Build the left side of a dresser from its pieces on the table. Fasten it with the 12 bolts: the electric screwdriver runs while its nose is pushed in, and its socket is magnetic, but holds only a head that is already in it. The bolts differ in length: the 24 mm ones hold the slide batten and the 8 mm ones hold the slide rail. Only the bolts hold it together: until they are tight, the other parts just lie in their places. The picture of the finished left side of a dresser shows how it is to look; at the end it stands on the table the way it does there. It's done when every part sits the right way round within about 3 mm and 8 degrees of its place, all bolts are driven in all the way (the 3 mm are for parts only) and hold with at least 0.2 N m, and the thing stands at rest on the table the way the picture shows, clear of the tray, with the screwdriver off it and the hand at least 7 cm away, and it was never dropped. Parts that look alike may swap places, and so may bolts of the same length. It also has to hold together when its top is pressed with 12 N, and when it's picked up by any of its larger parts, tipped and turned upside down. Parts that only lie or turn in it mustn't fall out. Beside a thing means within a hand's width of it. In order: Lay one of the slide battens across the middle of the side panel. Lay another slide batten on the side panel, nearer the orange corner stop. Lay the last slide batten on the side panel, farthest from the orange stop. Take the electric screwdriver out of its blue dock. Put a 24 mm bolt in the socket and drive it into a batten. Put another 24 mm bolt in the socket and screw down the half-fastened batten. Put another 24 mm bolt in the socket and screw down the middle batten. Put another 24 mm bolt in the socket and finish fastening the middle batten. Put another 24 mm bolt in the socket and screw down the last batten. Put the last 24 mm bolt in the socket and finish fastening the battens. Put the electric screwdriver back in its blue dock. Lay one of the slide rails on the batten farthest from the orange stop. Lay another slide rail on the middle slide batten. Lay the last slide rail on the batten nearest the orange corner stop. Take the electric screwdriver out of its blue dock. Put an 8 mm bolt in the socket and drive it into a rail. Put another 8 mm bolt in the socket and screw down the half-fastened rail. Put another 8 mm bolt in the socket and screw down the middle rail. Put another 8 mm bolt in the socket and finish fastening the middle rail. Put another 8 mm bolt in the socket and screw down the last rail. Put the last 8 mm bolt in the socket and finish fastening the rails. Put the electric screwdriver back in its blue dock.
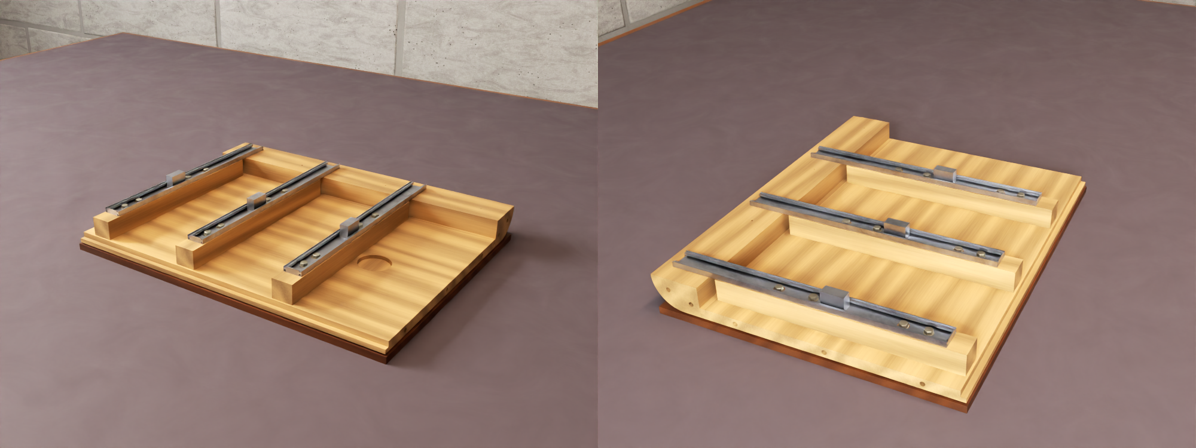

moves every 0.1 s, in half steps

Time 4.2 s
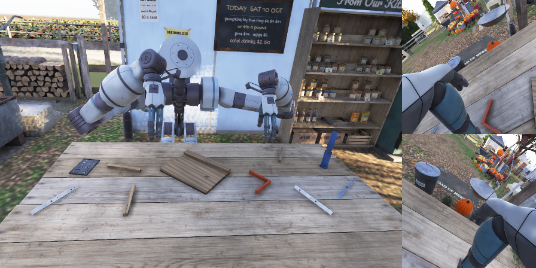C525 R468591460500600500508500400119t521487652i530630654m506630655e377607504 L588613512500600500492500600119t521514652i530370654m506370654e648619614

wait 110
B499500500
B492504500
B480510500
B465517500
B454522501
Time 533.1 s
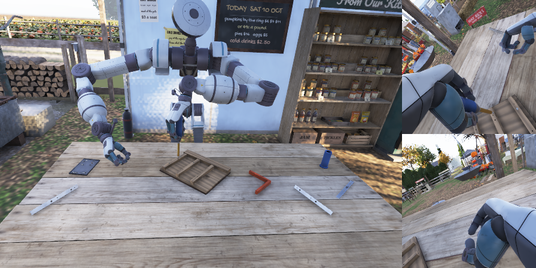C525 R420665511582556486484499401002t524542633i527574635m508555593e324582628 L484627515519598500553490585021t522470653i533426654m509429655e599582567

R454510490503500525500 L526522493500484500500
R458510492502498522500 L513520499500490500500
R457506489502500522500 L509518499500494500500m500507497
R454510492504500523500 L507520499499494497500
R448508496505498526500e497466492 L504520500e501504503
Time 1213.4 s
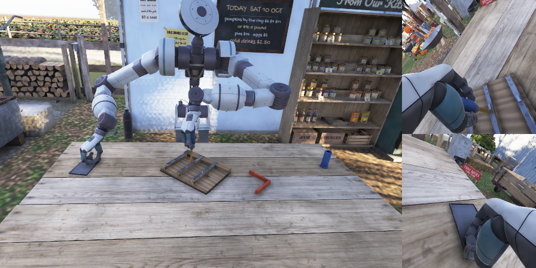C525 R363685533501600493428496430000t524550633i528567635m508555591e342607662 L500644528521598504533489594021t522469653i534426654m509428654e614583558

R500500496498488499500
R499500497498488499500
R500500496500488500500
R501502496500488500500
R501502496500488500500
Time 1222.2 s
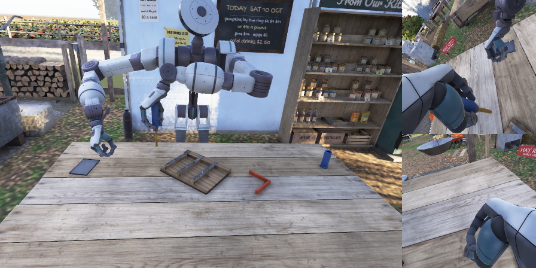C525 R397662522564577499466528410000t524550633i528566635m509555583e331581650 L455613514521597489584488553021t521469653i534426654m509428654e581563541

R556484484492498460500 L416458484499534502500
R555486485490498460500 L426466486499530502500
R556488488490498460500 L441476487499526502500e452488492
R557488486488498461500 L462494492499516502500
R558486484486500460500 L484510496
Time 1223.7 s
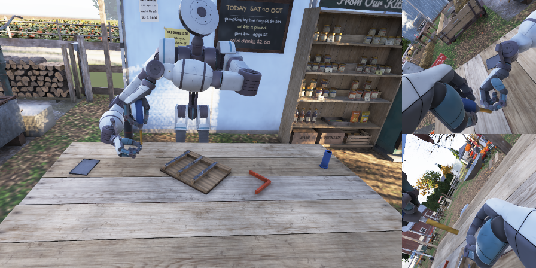C525 R439646512600503492491519402000t524550633i528566635m509555583e366640655 L437608510517597485595488530021t521469653i534426654m509428654e566561538

R516488502
R506494500
hold
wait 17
Li498513495
hold
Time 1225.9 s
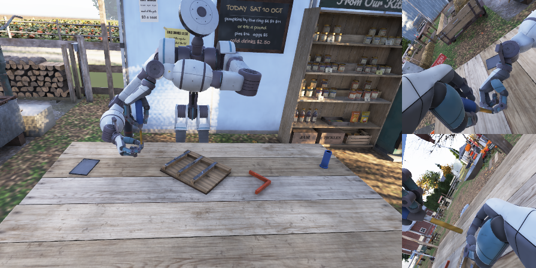C525 R440645512600503492491519402000t524550633i528566635m509555583e366640654 L437608510517597485595488530021t521469653i534426654m509428654e566562538

hold
hold
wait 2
L500500504
L499502508
L501504509
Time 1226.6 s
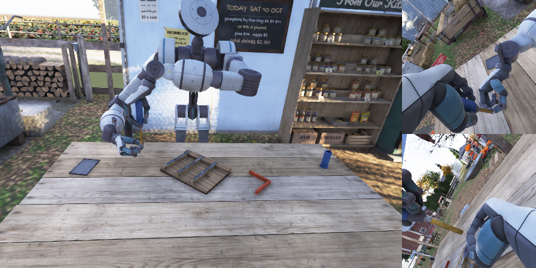C525 R440645512600503492491519402000t524550633i528566635m509555583e366640654 L437608511517597485595488530021t521469653i534426654m509428654e566562538

L503506508
L503506503
L502506501
L500506500
L500506500
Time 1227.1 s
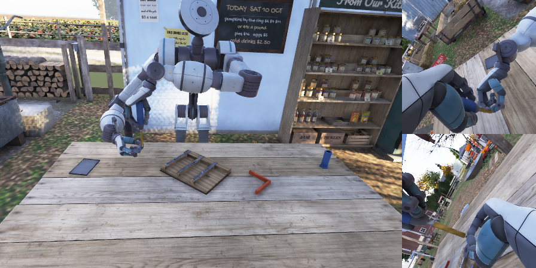C525 R440645512600503492491519402000t524550633i528566635m509555583e366640654 L438610511517597485595488530021t521469653i534426654m509428654e567563539

L500504500
L502502501
hold
L500500500
hold
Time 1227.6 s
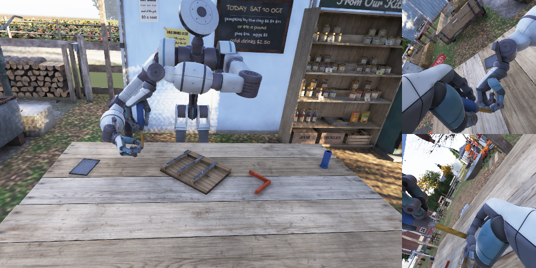C525 R440645512600503492491519402000t524550633i528566635m509555583e366640654 L438611511517597485595488530021t521469653i534426654m509428654e567564539

hold
hold
hold
Lt502474492
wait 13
L499500502
Ri501497499
L499504502
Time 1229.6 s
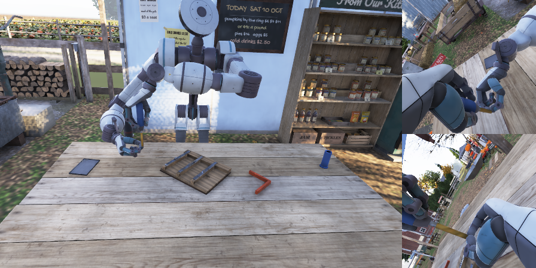C525 R440645512600503492491519402000t524550633i528566635m509555583e366640654 L438612511517597485595488530021t521469653i534426654m509428654e567564539

L499506502
Rt500503498 L499508504
L499508504
L497510501m499510496
L497510501
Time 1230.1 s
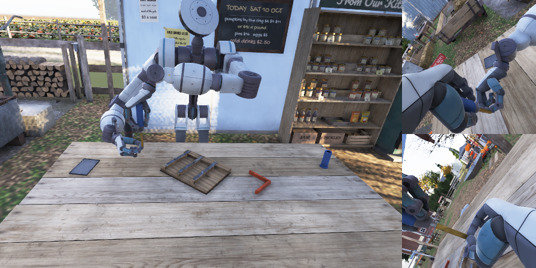C525 R440646512600503492491519402000t523550633i528566635m509555583e366640654 L437613512517597484595488530021t521469653i534426654m509428654e566564539

L500510500
Ri500497498
Rt502503499i500496498m500500499
hold
hold
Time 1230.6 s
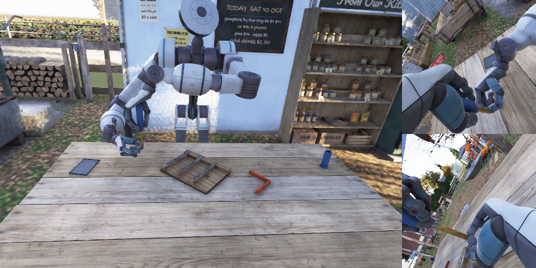C525 R440645512600503492491519402000t521550633i528566635m509555583e366640654 L437614512517597485595488530021t521469653i534426654m508428654e566565539

hold
Rt504503498
hold
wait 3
L500502500
L502500501
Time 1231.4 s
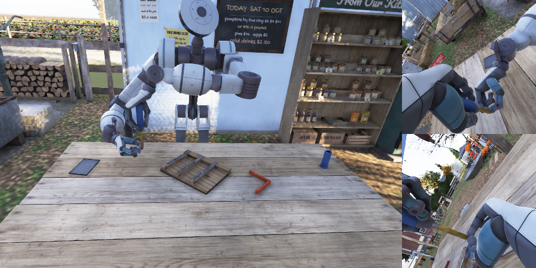C525 R440645512600503492491519402000t521550633i528566635m509555582e366640654 L437613512517597485595488530021t521469653i534426654m508428654e566565539

Rt504504499 L502496501
Ri501497499 L504492500
L503488497
L503488499
L502484501e503488499
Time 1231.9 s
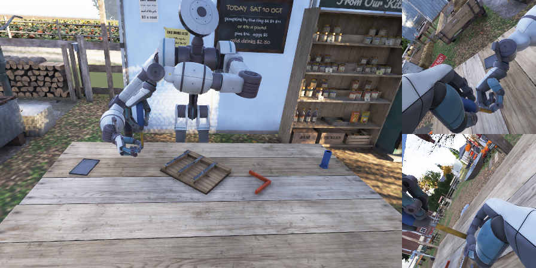C525 R440645512600503492491519402000t524551633i528566636m509555582e366640654 L438612512517597485595488530021t521469653i534426654m508428654e567564539

Ri500496498 L502480501
L500476500
Rt500503498m500500501 L499478502
Rt501504498m500500501 L497482501
Rm500500499
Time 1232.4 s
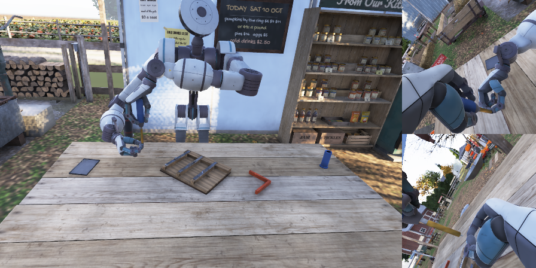C525 R440645512600503492491519402000t524551633i528566636m509555583e366640654 L438607512517597484595488530021t521469653i534426654m508428654e567561539

L500496500
hold
Rm500500499
hold
hold
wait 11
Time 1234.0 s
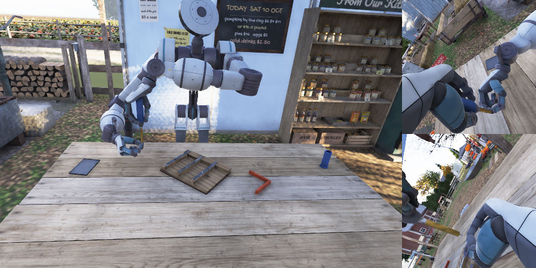C525 R440645512600503492491519402000t524551633i528566636m509555581e366640654 L438607512517597485595488530021t521469653i534426654m508428654e566561538

hold
hold
hold
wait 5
Li497513495
hold
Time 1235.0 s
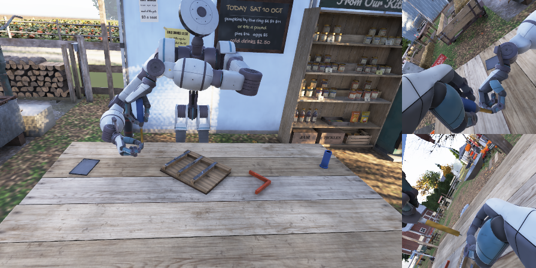C525 R440645512600503492491519402000t524551633i528566636m509555581e366640654 L438607512517597485595488530021t521469653i534426654m508428654e566561538

hold
hold
hold
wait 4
R493500501 L504498501500498500500
R480500503 L511498500500494500500
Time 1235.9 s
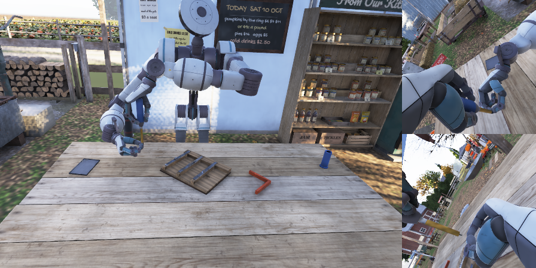C525 R440645512600503492491519402000t524551633i528566636m509555581e366640654 L438607512517597485594488531021t521469653i533426654m508428654e567561539

R461500506501500503500 L522502498500488500500
R442502509503498510500 L540514497500482500500e535504505
R431506518505496519500 L555528496500474500500
R426512529508494529500 L566538496502468501500
R427518538510494534500e424406517 L572544497502464501500e559522513
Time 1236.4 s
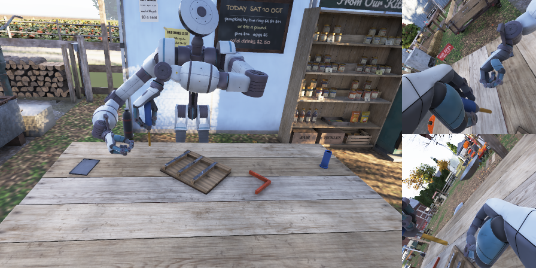C525 R425647515599515494491521403000t524551633i528566636m509555581e357630658 L449612511519598488587489548021t521469653i533426654m508428654e576564540

R425518537510494539500 L577546496500464500500
R421518535510496539500 L581546496500464500500
R421518535513498537500 L582546498500462500500e559524519
R427516533513502537500 L584546501501462498500
R432514529515504538500 L581544502501462498500
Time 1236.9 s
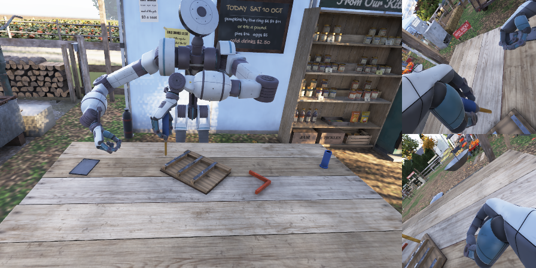C525 R405653525588547498484527405000t524551633i528566636m509555581e340604662 L470624511521598495567489574021t521469653i533426654m508428654e591570545

R435518528515506538500 L577546501500464500500
R438518527514508536500 L574540497500466500500e545520522
R438518527514510536500 L562538497501470498500
R437516529514512536500 L545536496501478498500
R439516529514514536500 L527538498501486498500
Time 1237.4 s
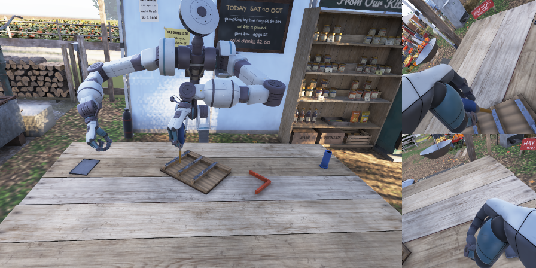C525 R388659532569572499467530410000t524551633i528566636m509555581e334585665 L487635511521598502544489589021t521469653i533426654m508428654e602577551

R440514528514518536500 L510532497
R442514526514518536500 L501526498
R443518529512520535500 L497522501e496506499
R444520532510522534500 L497516501
R446520532508524533500
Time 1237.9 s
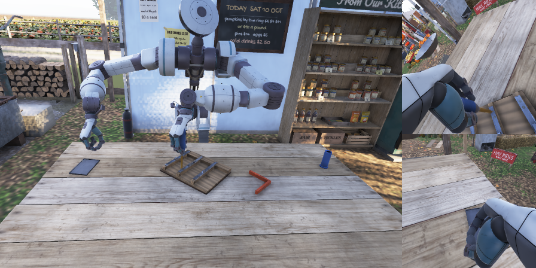C525 R371664539545590498445526421000t524551633i528566636m509555581e334584671 L488643511521598503542489590021t521469653i533426654m508428654e603581552

R446516528508524533500e503502510
R447518526508524533500
R445518525506526533500
R447518526505526532500 Lt501474493
R448520527505526530500e500504494 L499498502
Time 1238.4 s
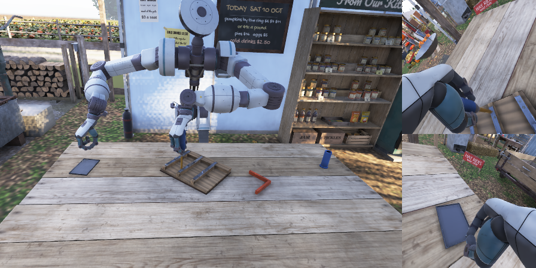C525 R358668544520598496425513435000t524551633i528566636m509555581e335585673 L488643511521598503542489590021t521469653i533426654m508428654e603581552

R452518524505526530500
R458520520504524527500 Lt501474492
R468530515503518520500e494500478
R478532511501512513500
R491530505501506507500
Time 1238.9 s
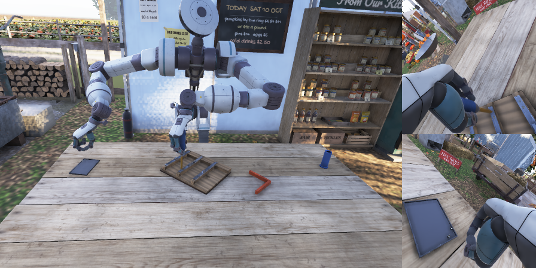C525 R346674549498600497413497450000t524551633i528566636m509555581e334585669 L488643511521598503542489590021t521469653i533426654m508428654e603581552

R499520502
hold
hold
hold
hold
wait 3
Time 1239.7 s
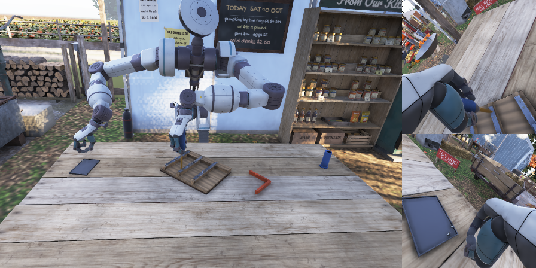C525 R345678550496600498412496452000t524551633i528566636m509555581e334586668 L488643511521598502542489590021t521469653i533426654m508428654e603581552

hold
hold
hold
hold
hold
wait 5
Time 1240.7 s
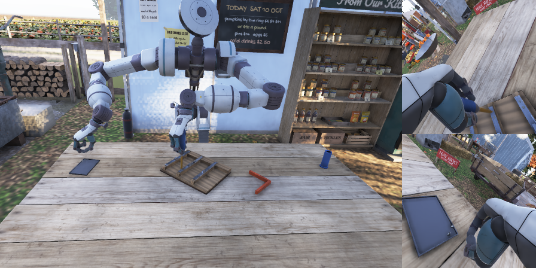C525 R345678550496600498412496452000t524551633i528566636m509555581e334586668 L488643511521598502542489590021t521469653i533426654m508428654e603581552

hold
hold
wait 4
L498498499
L497500497500498500500
L497504497
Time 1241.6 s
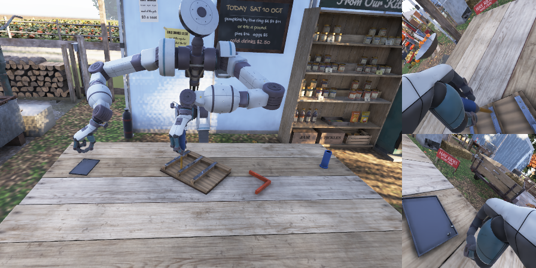C525 R345678550496600498412496452000t524551633i528566636m509555581e334586668 L488643511521598503541489590021t521469653i533426654m508428654e602581551

L497506497
L496504499
L497504501
L499504502
L501504503
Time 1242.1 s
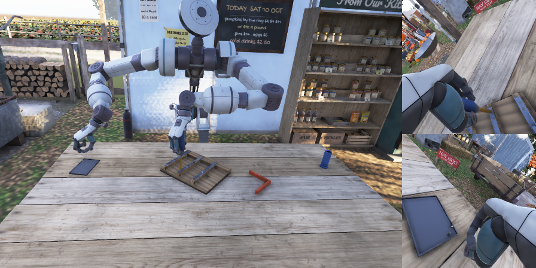C525 R345678550496600498412496452000t524551633i528566636m509555581e334586668 L487645510521598503541489591021t521469653i533426654m508428654e601582551

L500504500
L500504500
hold
hold
hold
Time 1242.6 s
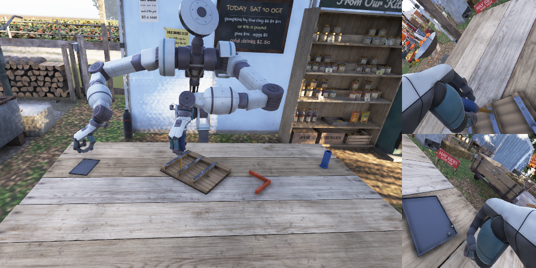C525 R345678550496600498412496452000t524551633i528566636m509555581e334586668 L487645510521598503541489591021t521469653i533426654m508428654e601582551

hold
hold
hold
hold
L501502498
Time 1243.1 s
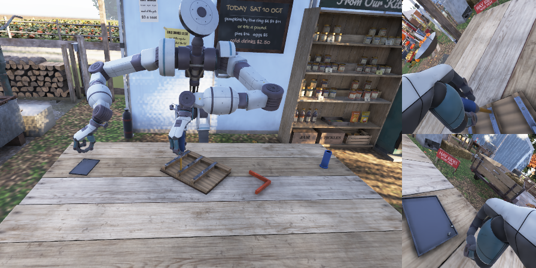C525 R345678550496600498412496452000t524551633i528566636m509555581e334586668 L487645510521598503541489591021t521469653i533426654m508428654e601582551

hold
L503500497
L503502497
L505502498
L504500501
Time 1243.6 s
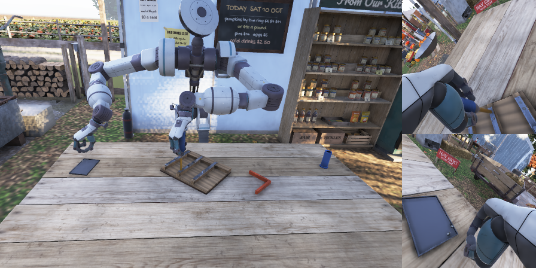C525 R345678550496600498412496452000t524551633i528566636m509555581e334586668 L488645510521598503541488591021t521469653i533426654m508428654e602582552

hold
L500500504
L499498504
L497496503
L494498500
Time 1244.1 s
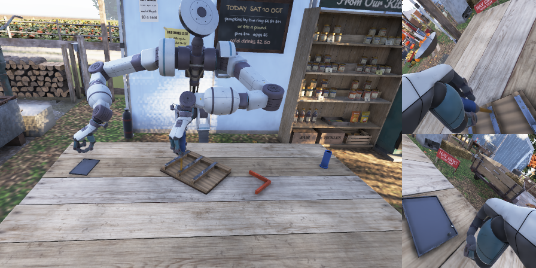C525 R345678550496600498412496452000t524551633i528566636m509555581e334586668 L488645511521598503541489591021t521469653i533426654m508428654e602583552

L494498498
L495498496
hold
L499498497500500500500
L501498496
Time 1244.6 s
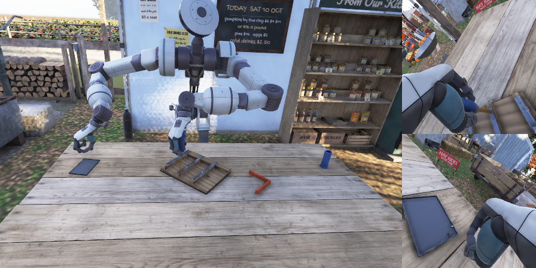C525 R345678550496600498412496452000t524551633i528566636m509555581e334586668 L487645510522598503541488591021t521469653i533426654m508428654e601583551

L501498496
L503498497e504492501
L503498499
L502498501
hold
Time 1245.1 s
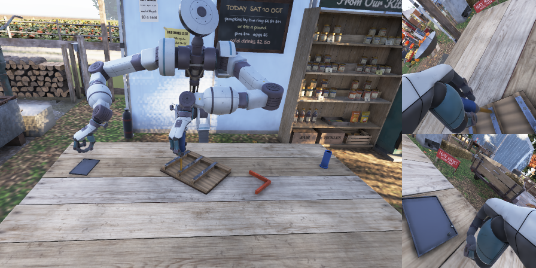C525 R345678550496600498412496452000t524551633i528566636m509555581e334586667 L488645510522598503541488591021t521469653i533426654m508428654e601582551

L499500504
hold
L497500501
hold
hold
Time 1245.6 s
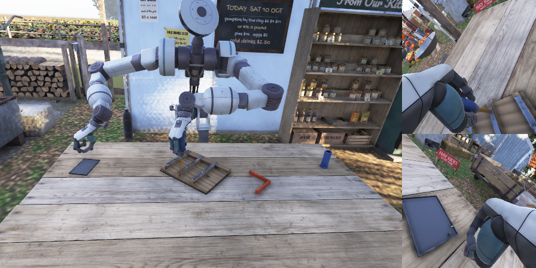C525 R345678550496600498412496452000t524551633i528566636m509555581e334586667 L488646510522598503541488591021t521469653i533426654m508428654e601582551

hold
hold
hold
hold
hold
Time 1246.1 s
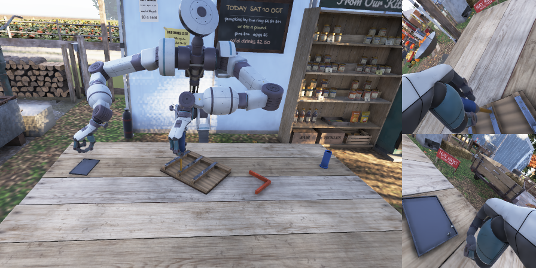C525 R345678550496600498412496452000t524551633i528566636m509555581e334586667 L488646510522598503541488591021t521469653i533426654m508428654e601582551

L499498497
L499500497
L500500500
L501500507
hold
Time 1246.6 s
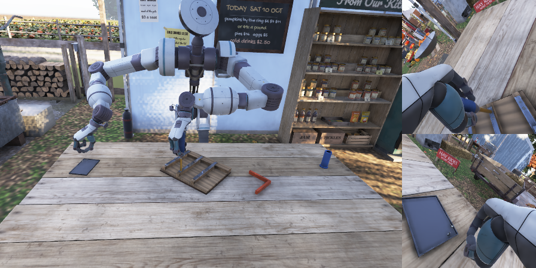C525 R345678550496600498412496452000t524551633i528566636m509555581e334586667 L488646510522598503541488591021t521469653i533426654m508428655e601582552

L497500501
L495500496
L501500496
L507500499
L504500501
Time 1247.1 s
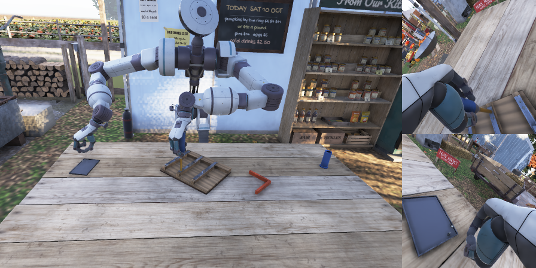C525 R345678550496600498412496452000t524551633i528566636m509555581e334586667 L488646510522598503541488591021t521469653i533426654m508428654e601582552

L497500503
L495502502
L496502499
L500500494
L501502496
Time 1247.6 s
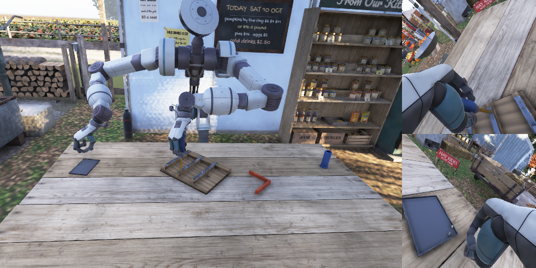C525 R345678550496600498412496452000t524551633i528566636m509555581e334586667 L488646510522598503541488591021t520469653i533426654m508428654e601583552

L500502500m500510495
L499504502
hold
hold
L500504500
